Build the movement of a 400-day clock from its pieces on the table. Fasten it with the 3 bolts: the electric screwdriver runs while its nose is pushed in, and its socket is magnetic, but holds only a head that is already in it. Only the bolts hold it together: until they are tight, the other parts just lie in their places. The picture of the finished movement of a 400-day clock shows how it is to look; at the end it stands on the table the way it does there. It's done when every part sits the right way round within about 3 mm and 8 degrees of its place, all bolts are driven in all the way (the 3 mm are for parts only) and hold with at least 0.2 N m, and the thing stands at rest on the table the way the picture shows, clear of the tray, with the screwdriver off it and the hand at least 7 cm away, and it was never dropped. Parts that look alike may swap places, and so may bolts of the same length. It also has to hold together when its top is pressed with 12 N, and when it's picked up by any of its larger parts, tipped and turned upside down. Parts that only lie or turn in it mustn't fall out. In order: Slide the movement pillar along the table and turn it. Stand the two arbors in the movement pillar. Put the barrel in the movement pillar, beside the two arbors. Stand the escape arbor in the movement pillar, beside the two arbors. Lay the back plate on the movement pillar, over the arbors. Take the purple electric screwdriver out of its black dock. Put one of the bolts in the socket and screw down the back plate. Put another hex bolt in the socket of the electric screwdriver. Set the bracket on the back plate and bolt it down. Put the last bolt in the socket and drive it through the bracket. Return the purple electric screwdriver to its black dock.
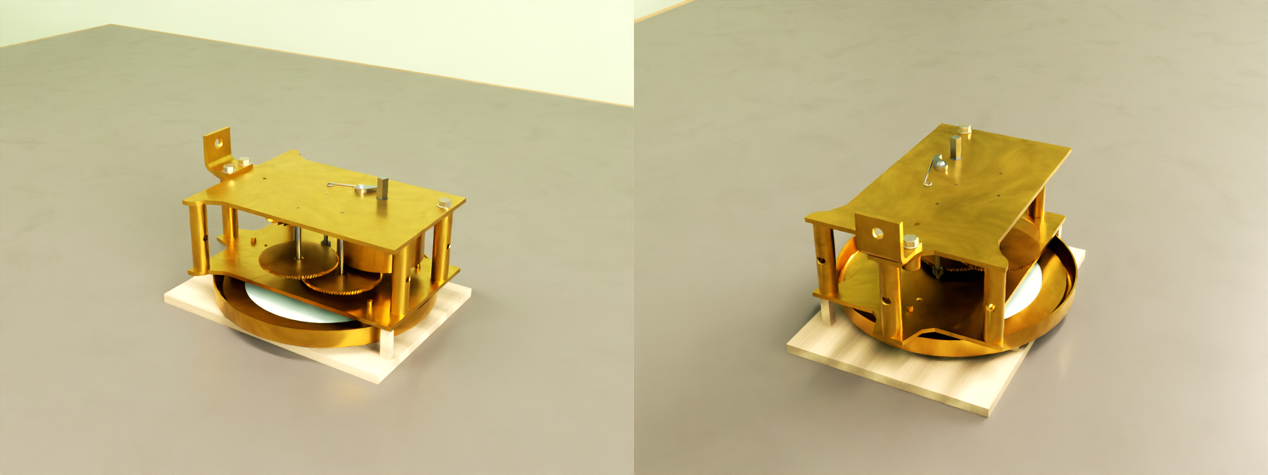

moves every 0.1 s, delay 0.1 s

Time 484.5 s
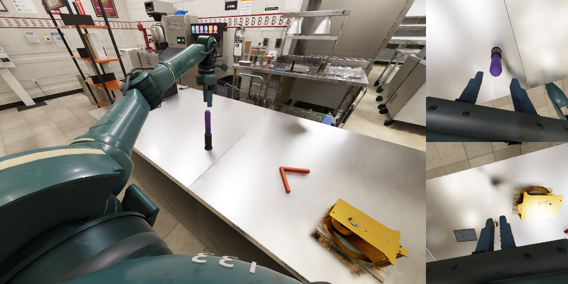C538 R632573259499600498421500562011e626534185 L497570405500600500532500405050e455537346 E538538

hold
hold
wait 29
L500500500500498500500
L499500500500494500500
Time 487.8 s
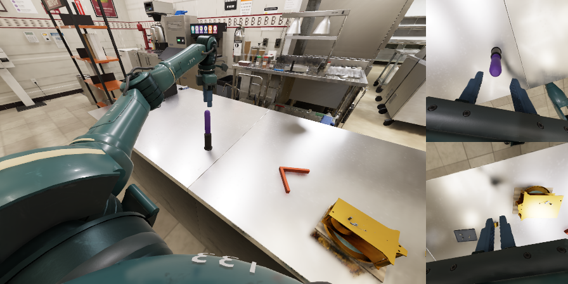C538 R632573259499600498421500562011e626534185 L497570405500600500532500405050e455536346 E538538

L499501501500487500500
L498502502500481500500
L498505501500478500500
L498507501500479500500
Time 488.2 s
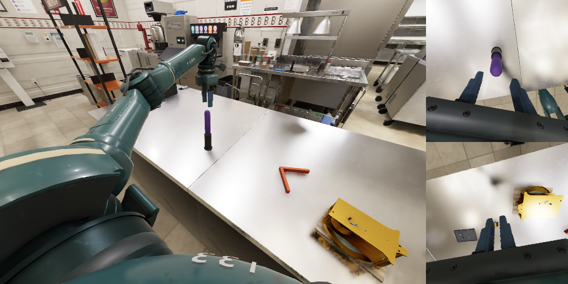C538 R632573259499600498421500562011e626534185 L497570406500600500548500413050e455537346 E538538

L498509501500486500500
L499510501500492500500
L500507501
L500504500
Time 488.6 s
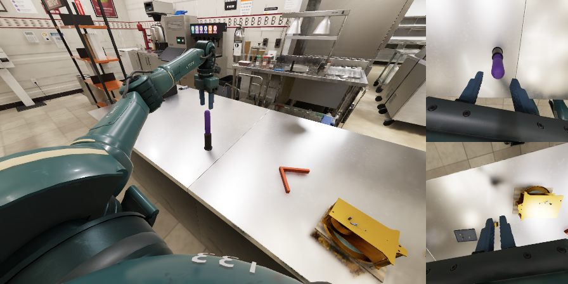C538 R632573259499600498421500562011e626534185 L496574407500600500567500426050e454539346 E538538

L500502500
hold
hold
hold
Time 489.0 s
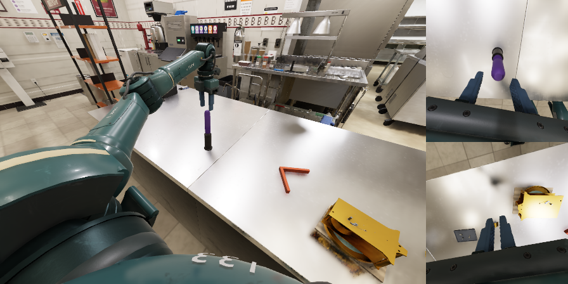C538 R632573259499600498421500562011e626534185 L496575407500600500567500426050e454539346 E538538

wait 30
L501501500
L501504499
L501509498
L501516498
L501522499
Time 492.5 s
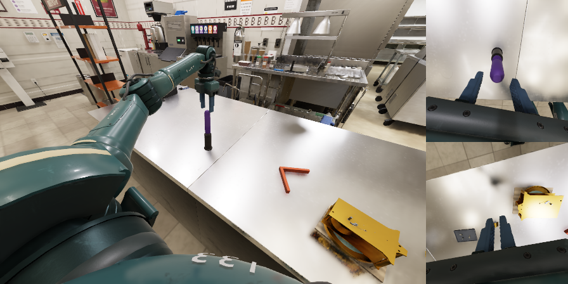C538 R632573259499600498421500562011e626534185 L496578406500600500567500426050e453540346 E538538

L501526499
L501526499
L500525500
L499523500
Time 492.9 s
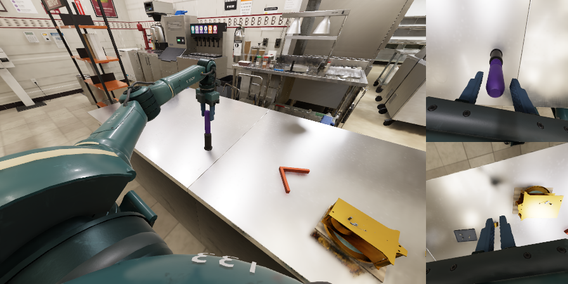C538 R632573259499600498421500562011e626534185 L497589406500600500567500426050e451545346 E538538

L499520501
L500515501
L500509501
L500504500
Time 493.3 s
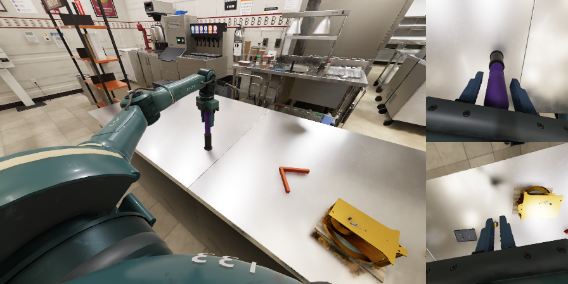C538 R632573259499600498421500562011e626534185 L496596406500600500567500426050e450549346 E538538

hold
hold
L500500500500500500465
hold
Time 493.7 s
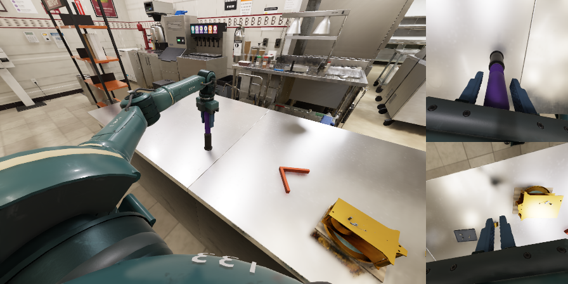C538 R632573259499600498421500562011e626534185 L496597406500600500567500426049e450549346 E538538

hold
hold
hold
hold
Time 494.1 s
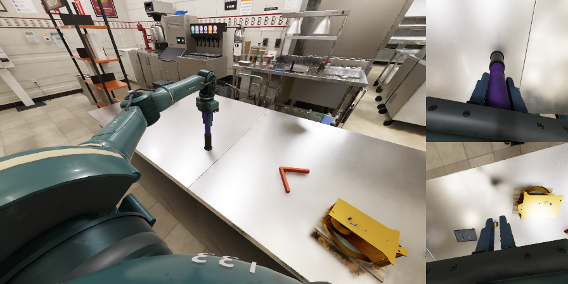C538 R632573259499600498421500562011e626534185 L496597406500600500567500426030e450549346 E538538

hold
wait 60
R500500502500501500500
R501500504500502500500 L501499500
R504500512500507500500 L500495500
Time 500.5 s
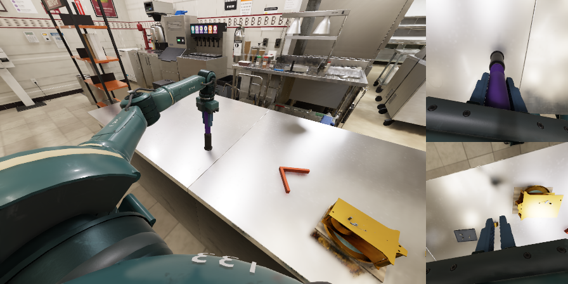C538 R632573259499600498422500562011e626534185 L496597406500600501567500426030e450549346 E538538

R507501522500513500500 L500489500
R510501533500518500503 L500480500
R512501541500522500500 L499470499
R513503543500525500496 L499463499
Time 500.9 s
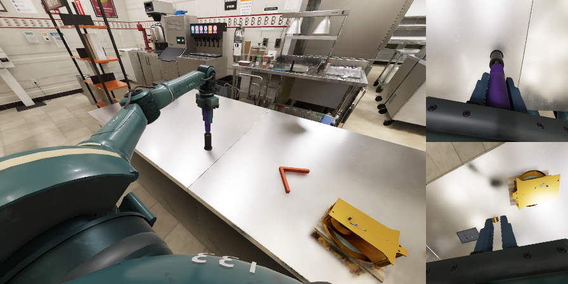C538 R635574270498600498437500578014e627533195 L496591406500600500567500426030e450547346 E538538

R513506540500527499500 L499458499
R511513535501527499500 L500457499
R508525528501527499500 L501459499
R506537521500527499500e498510519 L504467495
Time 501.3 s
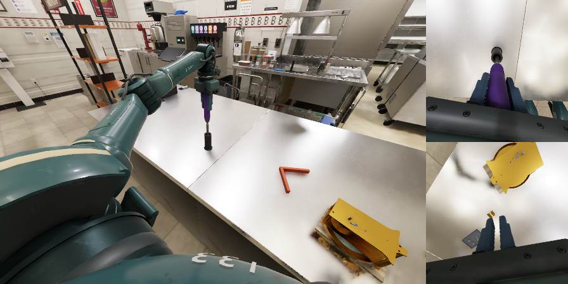C538 R640578287498600499472501596010e625532212 L496573406500600500567500426030e453540346 E538538

R505545515500527500500 L506476489
R504548512501528500500 L511484480
R504550510501528499500 L517491470e488495497
R503550511501528499500e497521513 L522494462e486492496
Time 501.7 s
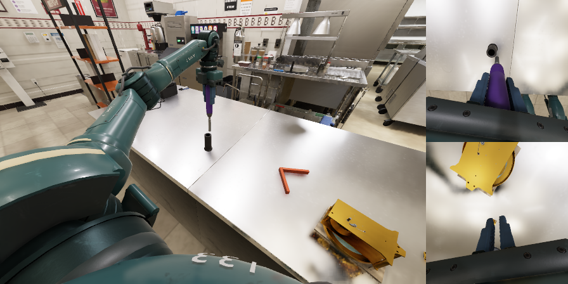C538 R643599293497600499514501599010e624540220 L500565399500600500567500426030e453536345 E538538

R504549512500528500500 L524495457e489490497
R504543512501525500500 L525496456
R502537510501521500500 L525499457e497492498
R502527507500516499500 L524499457499500501500
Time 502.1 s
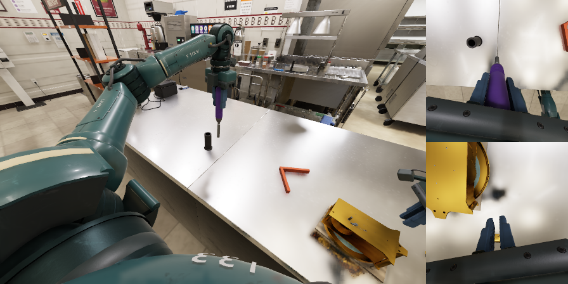C538 R644618298497600501551501586010e622548227 L510563381500600501567500426030e448532344 E538538

R501515504500509499500 L524497456e505491499
R501507502501504500500 L525497456
L525496456
R500500500500500500500 L525497457
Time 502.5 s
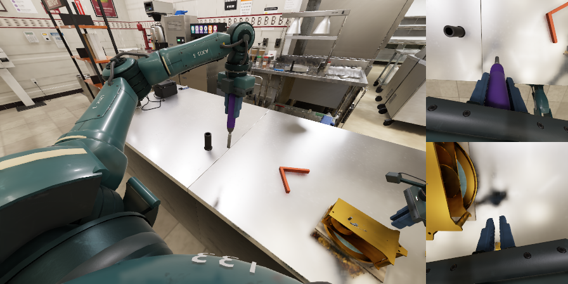C538 R645624300498600501562501579010e621552230 L521562362499600500567501426030e449529344 E538538

R500499500 L524497458
L521498462
L518498467
L513498475
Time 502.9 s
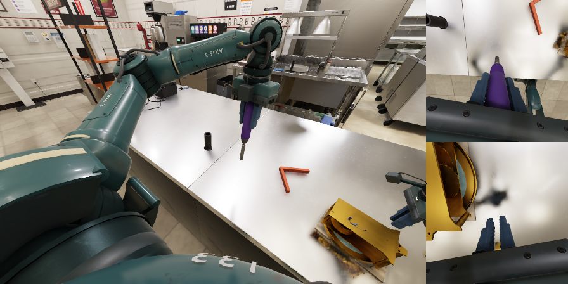C538 R645624300498600501562501579010e620552231 L531561345499600500567501426030e456527344 E538538

L508498484
L504499492
hold
L500499500
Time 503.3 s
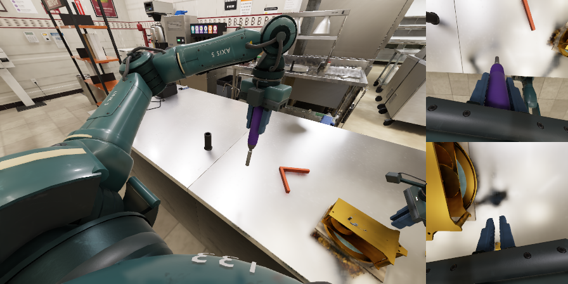C538 R645624300498600501562501579010e621552230 L534561339499600500567500426030e460526344 E538538

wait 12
E495500
E474500
E443500
E409500
